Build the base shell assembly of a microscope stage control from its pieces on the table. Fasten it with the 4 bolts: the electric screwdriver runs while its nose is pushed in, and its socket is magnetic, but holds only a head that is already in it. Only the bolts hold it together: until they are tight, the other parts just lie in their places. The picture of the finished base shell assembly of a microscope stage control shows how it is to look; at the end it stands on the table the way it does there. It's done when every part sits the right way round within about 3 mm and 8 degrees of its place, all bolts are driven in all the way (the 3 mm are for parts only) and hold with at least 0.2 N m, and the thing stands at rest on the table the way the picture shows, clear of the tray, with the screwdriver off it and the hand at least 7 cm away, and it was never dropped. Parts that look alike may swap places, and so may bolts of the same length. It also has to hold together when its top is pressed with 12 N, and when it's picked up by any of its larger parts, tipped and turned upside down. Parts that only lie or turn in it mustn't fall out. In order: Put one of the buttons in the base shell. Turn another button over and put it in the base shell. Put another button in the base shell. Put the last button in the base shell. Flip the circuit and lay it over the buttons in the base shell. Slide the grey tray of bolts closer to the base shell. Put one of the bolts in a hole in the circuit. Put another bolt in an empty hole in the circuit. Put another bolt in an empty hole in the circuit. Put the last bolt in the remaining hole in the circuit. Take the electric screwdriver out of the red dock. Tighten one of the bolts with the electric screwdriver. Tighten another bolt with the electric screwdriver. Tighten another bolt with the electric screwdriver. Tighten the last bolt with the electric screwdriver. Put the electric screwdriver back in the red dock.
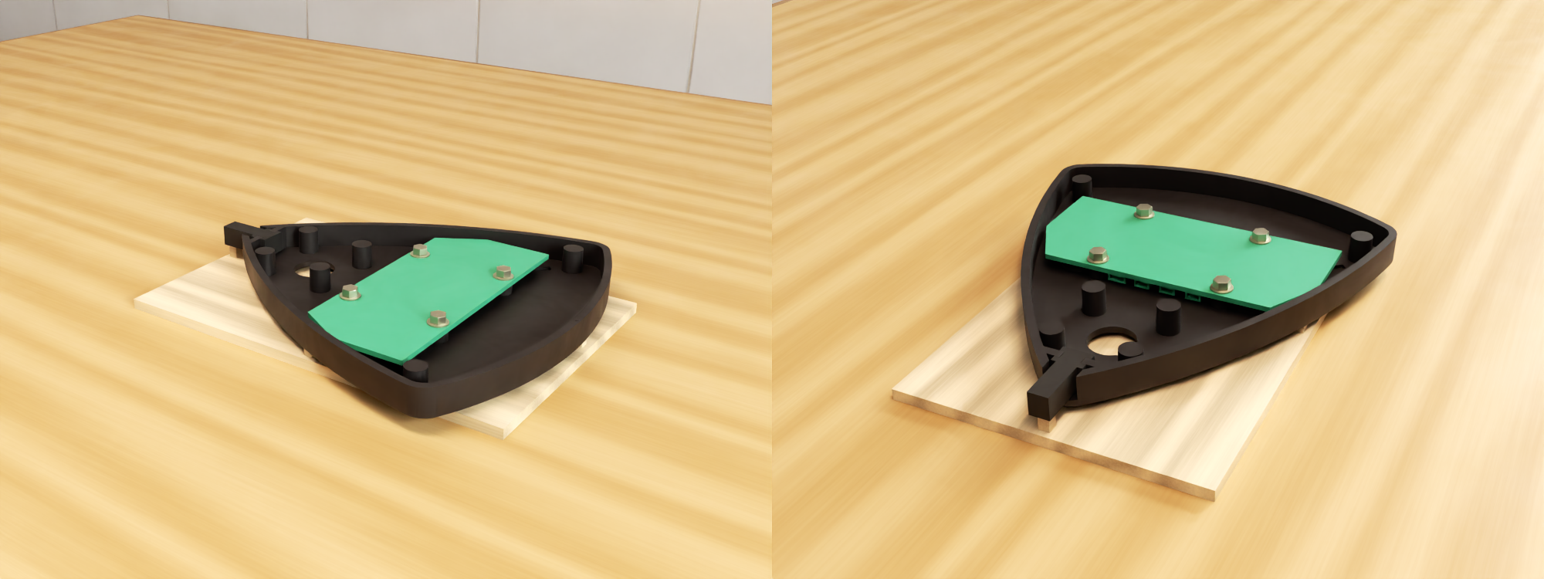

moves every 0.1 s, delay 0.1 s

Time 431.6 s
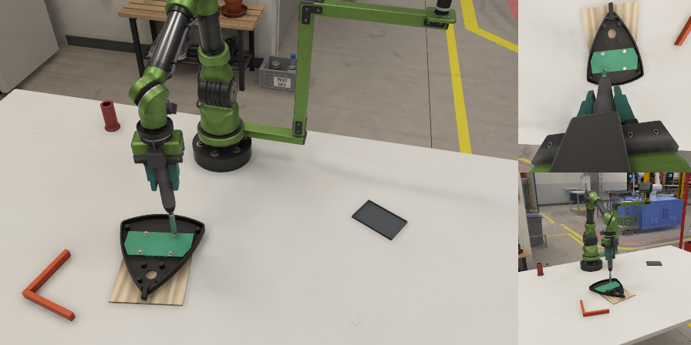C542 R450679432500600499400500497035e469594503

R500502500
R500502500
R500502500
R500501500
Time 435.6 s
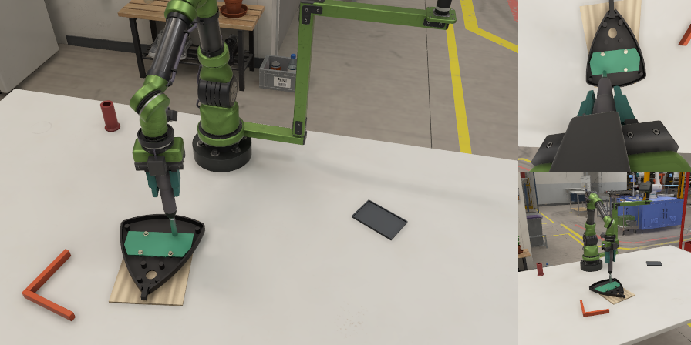C542 R450683432500600499400500497034e469594501

hold
hold
hold
hold
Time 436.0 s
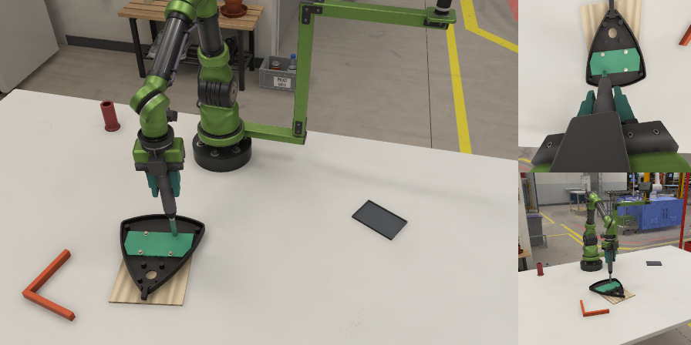C542 R450683432500600499400500497034e469594501

R500512501
hold
hold
hold
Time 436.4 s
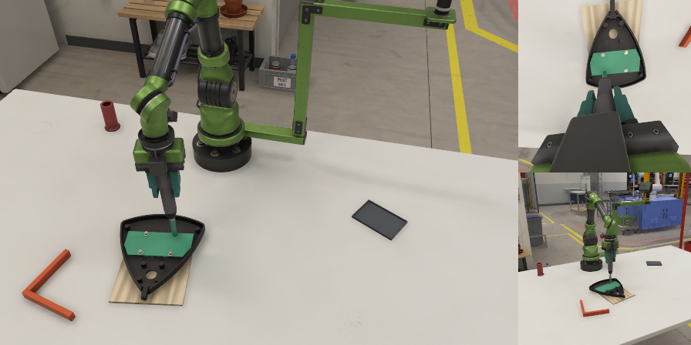C542 R450683432500600499400500496034e469594501

hold
R500512502
hold
hold
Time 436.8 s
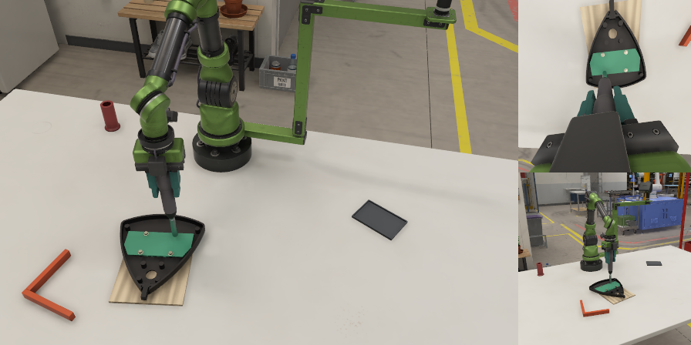C542 R450683432500600499400500497034e469594501

R500512502500496500500
R500512502500493500500
R500512501500495501500
hold
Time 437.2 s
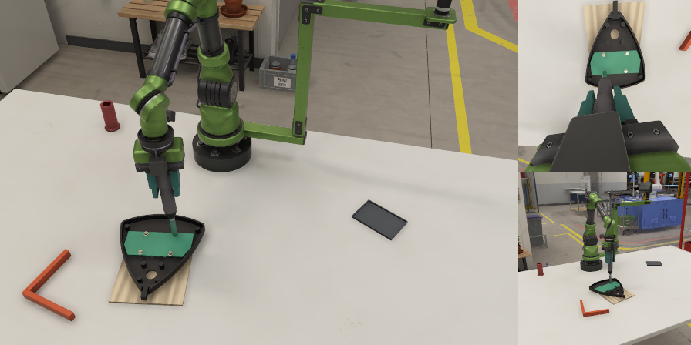C542 R450683432501600498400500491034e469594501

hold
hold
hold
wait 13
R499494501
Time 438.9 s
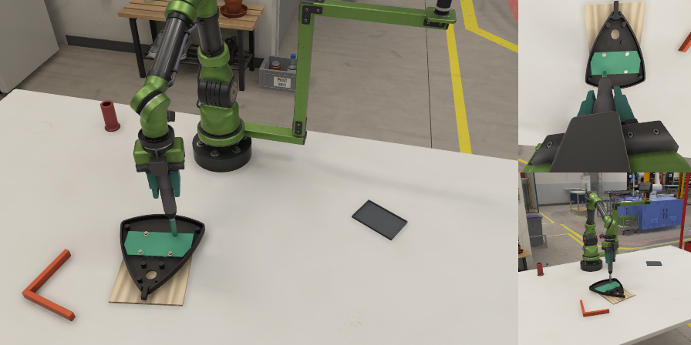C542 R450683432500600499400500490034e469594501

R499466500
R499459499
R500477499
R500494500
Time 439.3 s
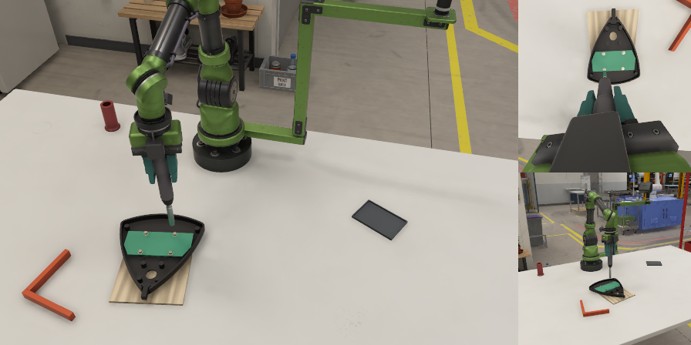C542 R449672432500600498400500490034e470593505

hold
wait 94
R500498500
R498489504500501500500
R495478510500504500500
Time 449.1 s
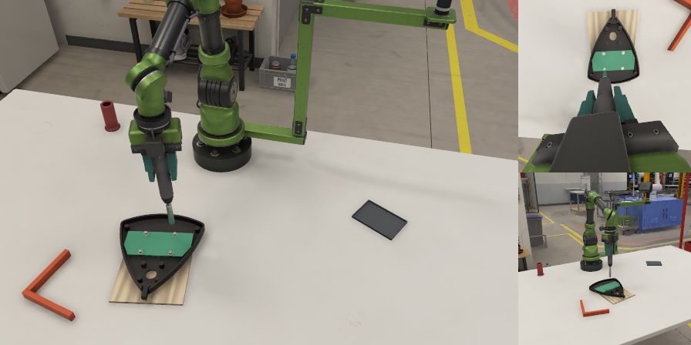C542 R449671432500600499400500490034e470593505

R488474520500510500500
R482475531500515500500
R480481537500518500500
R479487539501519500500
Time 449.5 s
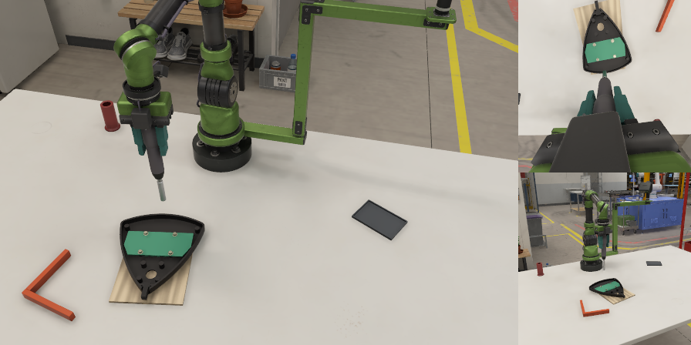C542 R443660442499600498400499508034e472593514

R478490540501519500500
R477492540500519500500
R477494541500519500500
R477495542501520500500
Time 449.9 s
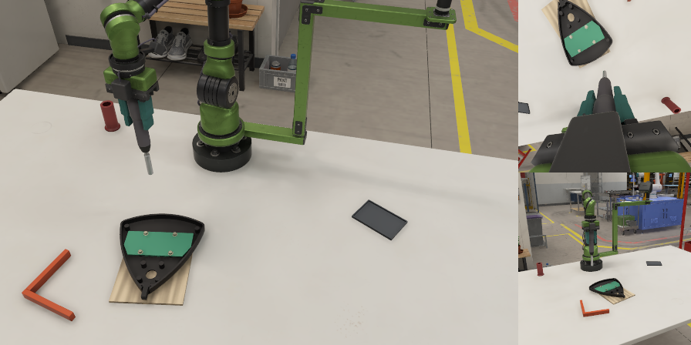C542 R433656460499600498407500537034e476593525

R478495542501520500500
R478495542501520500500
R476495541500520500500
R476496540500520500500
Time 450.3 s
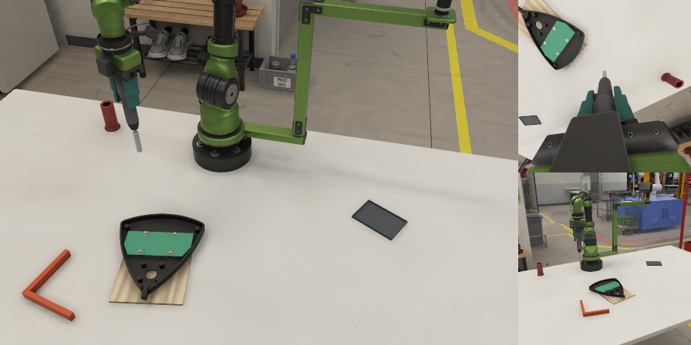C542 R423654479499600499423500563034e480595532

R477497539501521501500
R477497539501521501500
R478497539500520500500
R478498539500519500500
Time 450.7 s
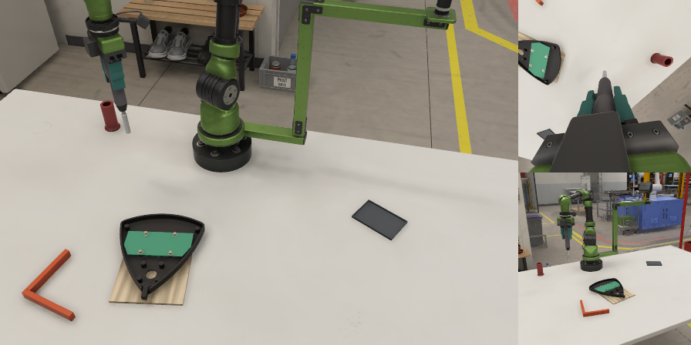C542 R413653496498600500446499584034e483595533

R478499540500520501500
R478500541501520501500
R477500541501519500500
R477500541500519500500
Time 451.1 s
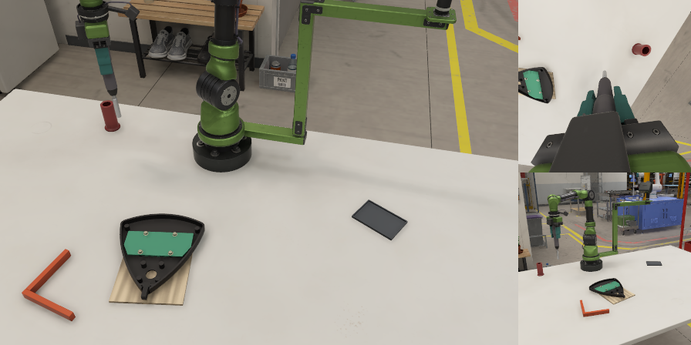C542 R403653514498600500474499597034e481594529

R477501541500519501500
R478502541500518501500
R478505542500517501500
R478508541501517501500
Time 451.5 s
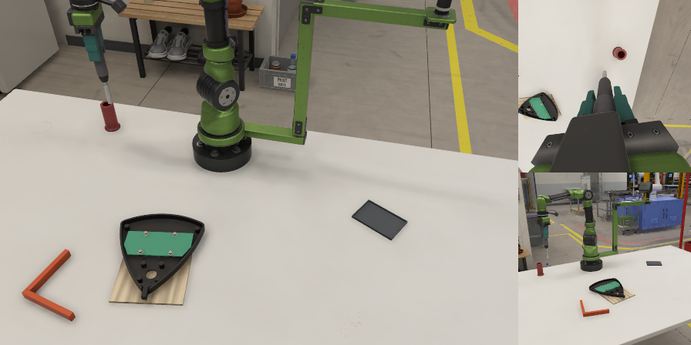C542 R392655532498600500503500600034e472593521

R481516536501513501500
R485524529500507500500
R491529518500503500500
R497531507
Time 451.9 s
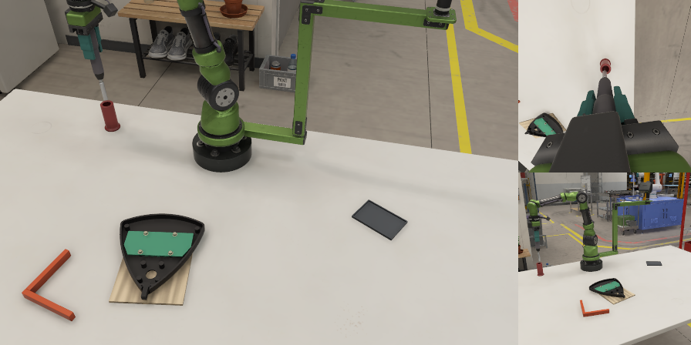C542 R384663547498600501519500598034e457594513

R500528500
R500522498
R500513499
hold
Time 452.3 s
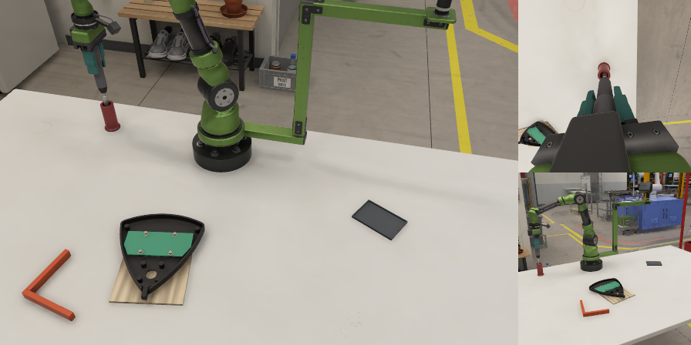C542 R384675548497600501520500598034e452596511

hold
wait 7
R500500499
R500506499
R500513499
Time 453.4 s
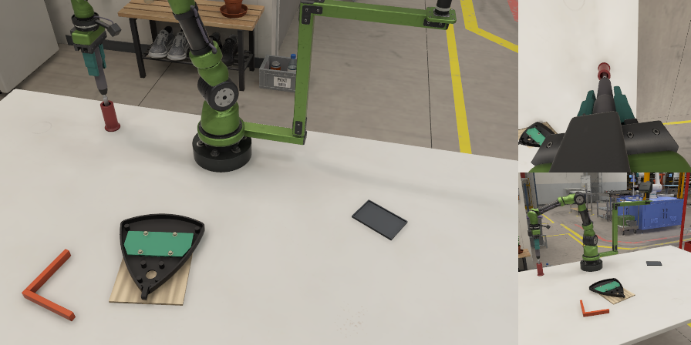C542 R384675547497600501520500598034e451596511

R500517500
R500518499
R501516499
R500512499
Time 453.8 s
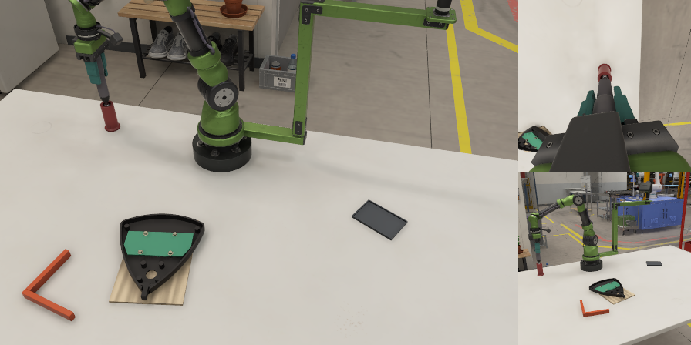C542 R384683547497600501520500598034e448597510

R500507500
hold
hold
hold
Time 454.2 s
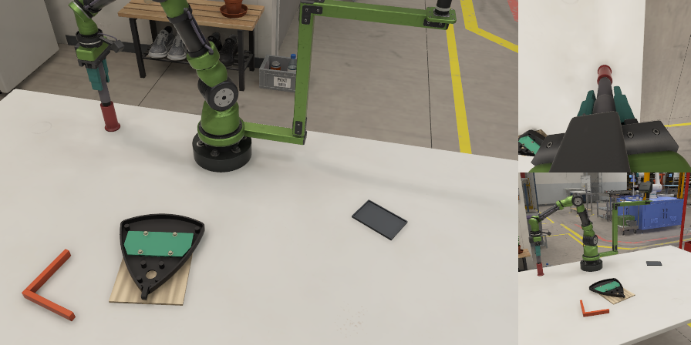C542 R384687547497600501520499598034e447597509

Re502499504
R500500499500500500524
hold
hold
hold
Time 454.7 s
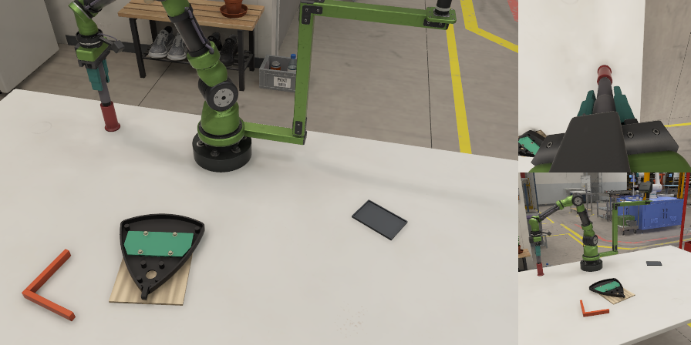C542 R384687547497600502520499598034e447597510

hold
hold
hold
R500493500
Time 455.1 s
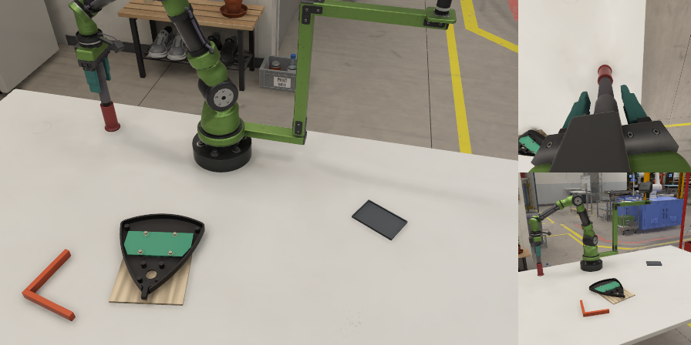C542 R384686547497600501519499598058e447597510

R501483500
R501473499
R501466499
R500466501
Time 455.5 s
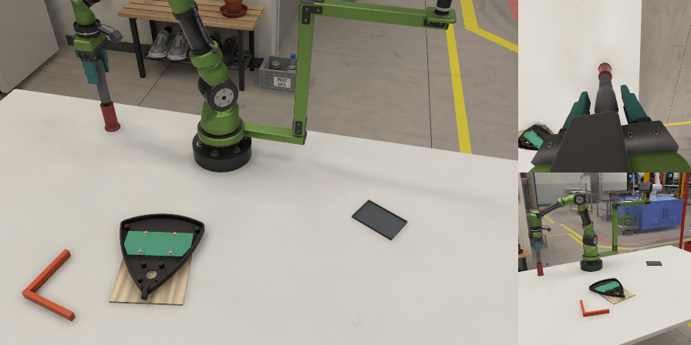C542 R384677546497600501519499598058e451596511

R500469501
R500474500
R499480500
R500488500
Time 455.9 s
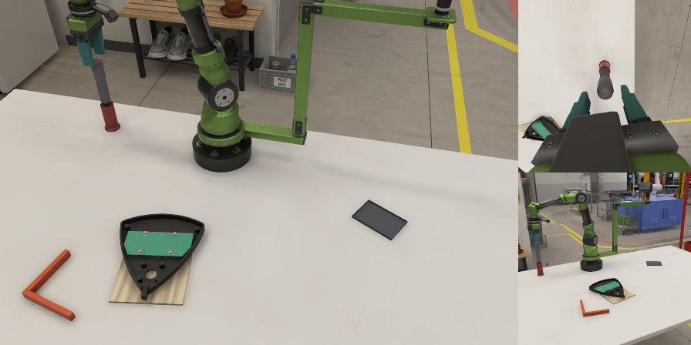C542 R384664547497600501520499598058e456594513

hold
R500500500
hold
hold
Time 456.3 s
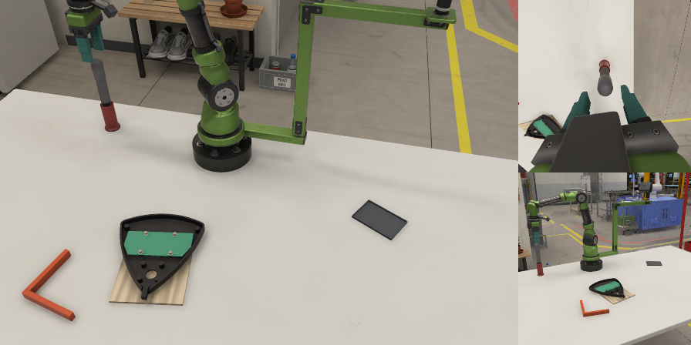C542 R384662547497600501519499598058e456594513

hold
hold
hold
hold
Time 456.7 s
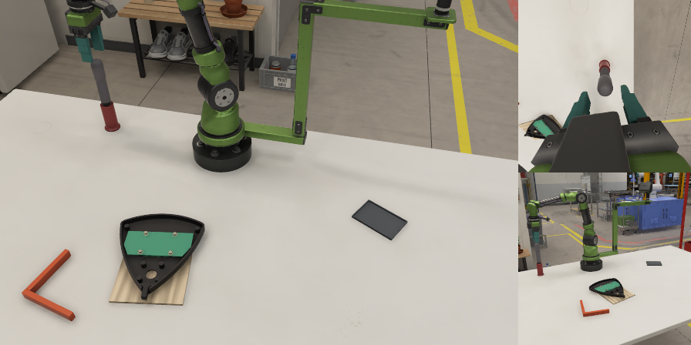C542 R384662547497600501520499598058e456594513

hold
hold
hold
hold
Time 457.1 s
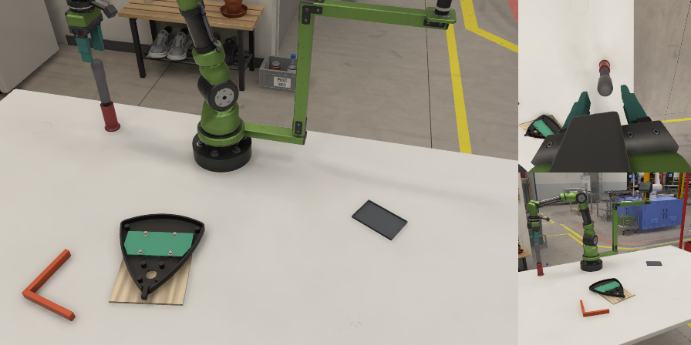C542 R384662547497600501520499598058e456594513

done
